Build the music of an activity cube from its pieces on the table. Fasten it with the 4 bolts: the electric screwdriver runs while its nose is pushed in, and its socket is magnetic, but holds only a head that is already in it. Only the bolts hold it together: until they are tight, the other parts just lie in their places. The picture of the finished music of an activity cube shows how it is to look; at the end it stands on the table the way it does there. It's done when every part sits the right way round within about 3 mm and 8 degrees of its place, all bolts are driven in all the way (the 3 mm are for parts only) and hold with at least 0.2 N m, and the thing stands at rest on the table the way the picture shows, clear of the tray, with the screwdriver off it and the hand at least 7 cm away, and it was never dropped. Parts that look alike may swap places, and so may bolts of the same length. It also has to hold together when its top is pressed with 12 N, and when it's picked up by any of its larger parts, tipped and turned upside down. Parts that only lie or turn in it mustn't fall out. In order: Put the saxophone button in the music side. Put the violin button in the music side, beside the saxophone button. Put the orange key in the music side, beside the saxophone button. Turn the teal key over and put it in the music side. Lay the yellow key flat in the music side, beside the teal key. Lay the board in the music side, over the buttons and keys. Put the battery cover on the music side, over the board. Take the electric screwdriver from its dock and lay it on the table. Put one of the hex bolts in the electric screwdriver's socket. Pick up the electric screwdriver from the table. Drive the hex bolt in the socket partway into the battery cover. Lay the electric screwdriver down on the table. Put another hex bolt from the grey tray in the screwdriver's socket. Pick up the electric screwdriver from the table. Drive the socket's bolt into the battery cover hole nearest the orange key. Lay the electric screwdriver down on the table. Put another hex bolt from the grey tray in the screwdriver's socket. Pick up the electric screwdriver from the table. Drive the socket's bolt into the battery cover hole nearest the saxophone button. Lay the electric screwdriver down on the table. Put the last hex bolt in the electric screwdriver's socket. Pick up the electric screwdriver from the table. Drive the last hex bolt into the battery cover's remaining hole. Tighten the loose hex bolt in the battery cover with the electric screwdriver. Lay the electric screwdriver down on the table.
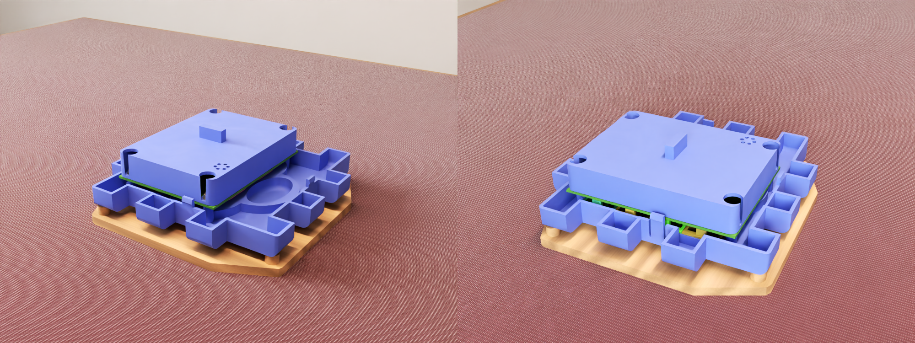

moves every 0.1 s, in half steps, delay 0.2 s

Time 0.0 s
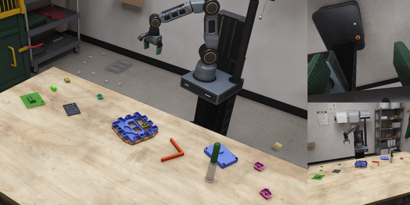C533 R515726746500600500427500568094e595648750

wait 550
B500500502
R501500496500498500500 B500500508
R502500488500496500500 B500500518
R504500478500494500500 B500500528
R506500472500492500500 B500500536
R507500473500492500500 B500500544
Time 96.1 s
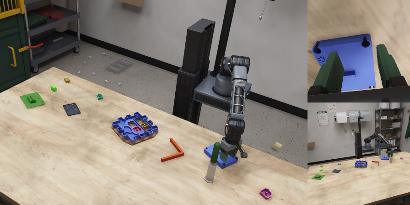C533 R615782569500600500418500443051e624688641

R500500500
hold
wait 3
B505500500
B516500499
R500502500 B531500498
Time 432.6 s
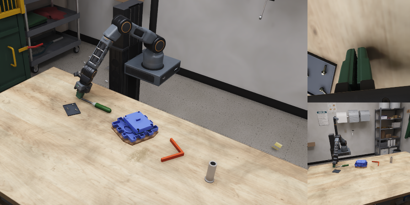C533 R405794703464593498555523580003e467683739

R503502499527496489500
R503500497531496485500
R503500497531496484500
R504500499531496484500
R503500499532496482500
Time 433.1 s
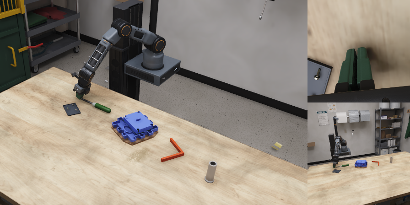C533 R405794703469594514554505584003e467687735

R503500499532496482500
R503500497531496484500
R505500498531498484500
R504502499532498482500
R503502499532498482500
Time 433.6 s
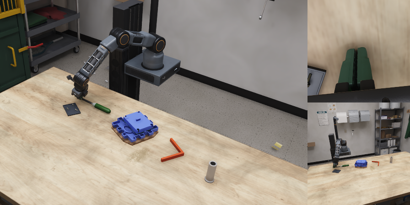C533 R406793702484589543548469582003e465699729

R503500499531498484500
R503500499528500487500
R505500498522502493500
R504500499515502501500
R503498499509502505500
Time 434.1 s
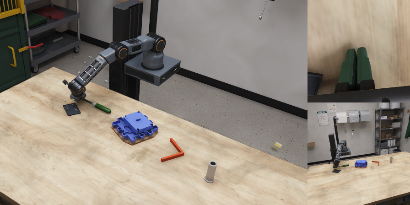C533 R406793702495575566541442570003e463719724

R503498499506504506500
R503498499504504506500
hold
R503500499
R503500499500500500500
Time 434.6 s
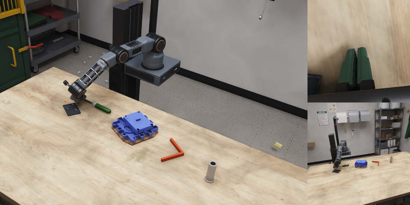C533 R407793702494570571545439565003e464725723

hold
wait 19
R503500499500500500514
R503500499500500500507
hold
R501500498
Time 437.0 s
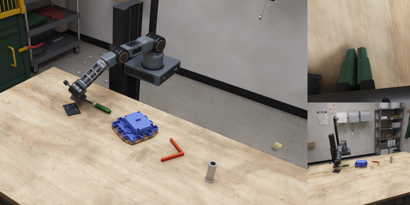C533 R407793702494570571545438564003e464725723

hold
hold
hold
hold
hold
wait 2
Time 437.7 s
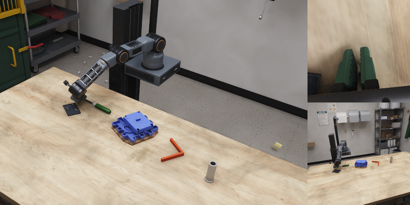C533 R407793702494570571545438564009e464725723

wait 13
R501498498
R500494494
R502486488497500501500
R505478485497500503537
R514466479495498507500
R524458475492498510500
R539454469484498516500
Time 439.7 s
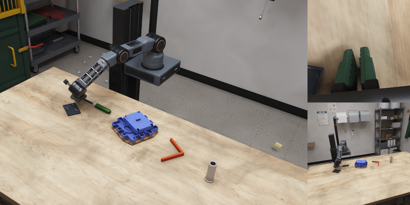C533 R407791700493571571546439565009e465723722

R553458466478498520500
R567470460473498522500
R574484458467500522500
R577496457464500519500
R577506455464502517500
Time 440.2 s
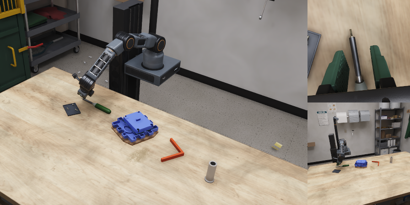C533 R419780691480579558553459574039e474698721

R570512457467502516500
R562516463469504510500
R548514472475504506500
R530512481484502503500
R516508491491500501500
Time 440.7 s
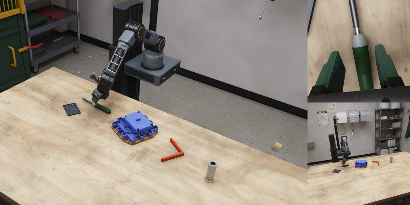C533 R439781680467589531558493581046e487683721

hold
hold
hold
hold
hold
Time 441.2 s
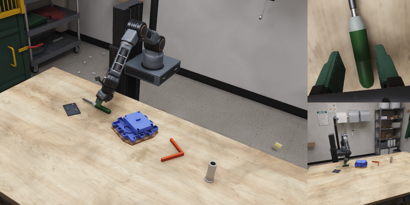C533 R443783677466591524559500581046e489681722

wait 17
R500500500500500500503
R500506500
R503514499
R503522499500498500500
R502528501500498500495
R501532503500498500500
R502532501
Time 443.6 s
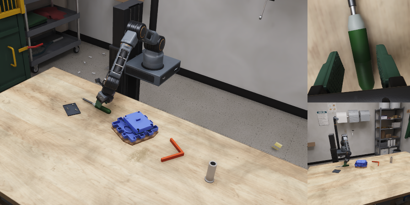C533 R443786677466591524558500581049e489683721

R502530501500498500505
R500522500500500500500
R500516500
R500510500
hold
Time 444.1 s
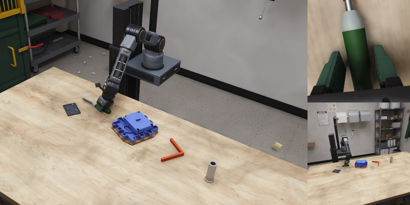C533 R444794677466591524558500582044e488688718

hold
R500500500500500500460
R500500500500500500460
R500500500500500500460
hold
R500500500500500500460
R500500500500500500467
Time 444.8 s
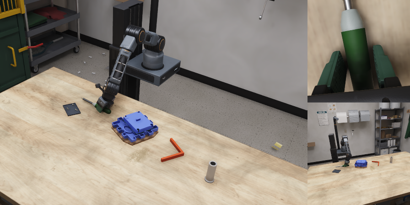C533 R444795677466591524558500582037e488688718

hold
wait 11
R500498500
R500494500
R500488500
R500478500
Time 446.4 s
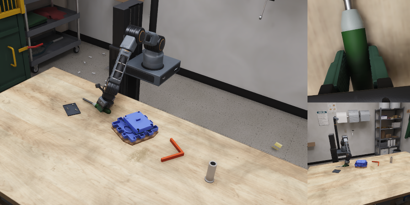C533 R444795677466591524558500582030e488688718

R503468499501500498500
R509460493502504494500
R515456486503506486500
R527452478502508477500
R535450472502512469500
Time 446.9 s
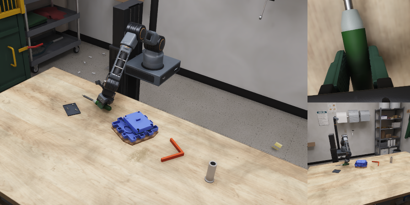C533 R445788676469592525559497581030e488685719

R541448468501512462500
R544446467496510456500
R544444465493506455500
R545444463489504454500
R545446463485502452500
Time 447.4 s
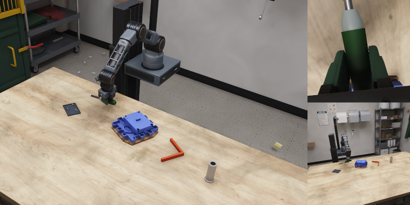C533 R455774668504597526562478575030e488683721

R543444462481500451500
R543442462475498451500
R544442460471498451500
R542442460466496452500
R542442460462494452500
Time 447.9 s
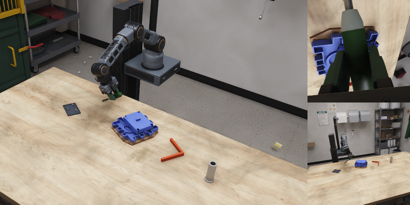C533 R467759658546589509549467581030e485684722

R542440460455492452500
R543438462452492455500
R537444467455492461500
R532450469457494466500
R523464478468496476500
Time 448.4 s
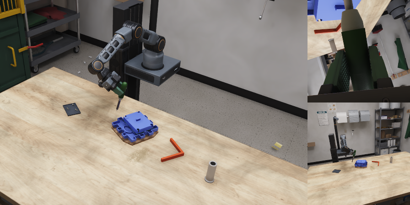C533 R479743647578560483532484593030e483685723

R513476488480498484500
R506488494490500492500
hold
hold
hold
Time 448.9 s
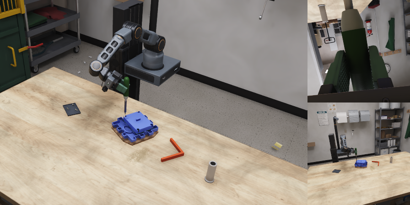C533 R483736643587542475528500596030e482685723

hold
hold
hold
hold
hold
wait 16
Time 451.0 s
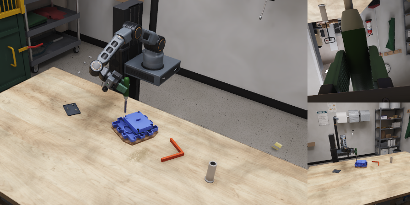C533 R483736643587542475528500596030e482685723

hold
hold
hold
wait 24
R500502500
R500504500
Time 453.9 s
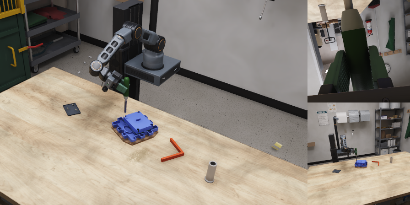C533 R483736643587542475528500596030e482685723

R500508500
R502508501
R502510501
R500508500
R499508502
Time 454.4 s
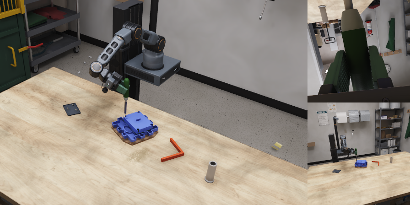C533 R483738643587542474528500596030e482686722

R499508502
R500508500
R500508500
R500508500
R499508502
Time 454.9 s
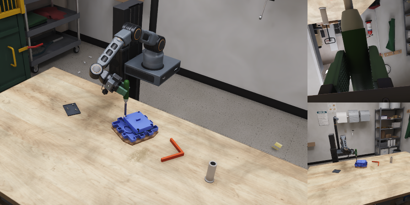C533 R483741643587542475528500596030e482687722

R499508502
R499508502
R500508500
R500508500
R500508500
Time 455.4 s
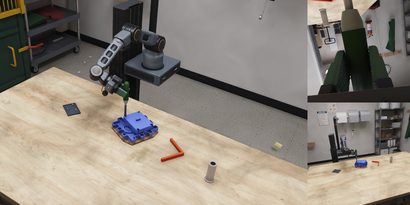C533 R483743643587542475528500596030e482688721

R500508500
R500508500
R500508500
R500508500
R499506502
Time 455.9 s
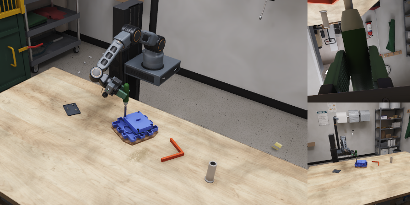C533 R483746643587542475528500596030e481689721

R499504502
R500498500
hold
hold
hold
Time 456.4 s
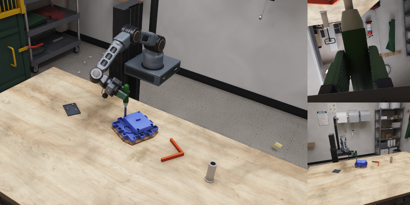C533 R483747643587542474528500596030e481690721

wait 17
R499500502
R499502502
hold
R500504500
R500508500
R500510500
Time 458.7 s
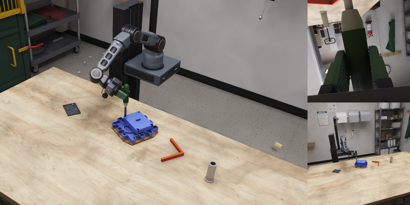C533 R483747643587542474528500596030e481690721

hold
R500508500
hold
R501508498
hold
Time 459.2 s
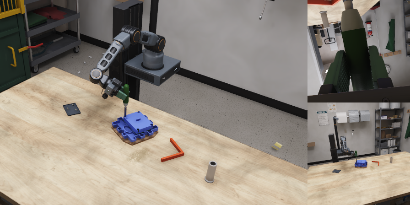C533 R483747643587542474528500596030e481690720

hold
hold
hold
hold
hold
